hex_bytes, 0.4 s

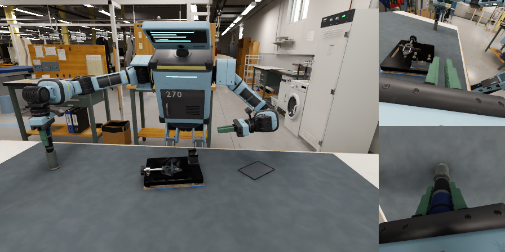R -623 376 840, 0 100 0, 19 0 -98, 31. L 150 343 918, -99 15 -1, -1 0 100, 13. Base. Camera 1271, 0 33 94, 100 -1 0

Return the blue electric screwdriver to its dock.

7FE80280D8008008008AD800800800800800800E27800800800
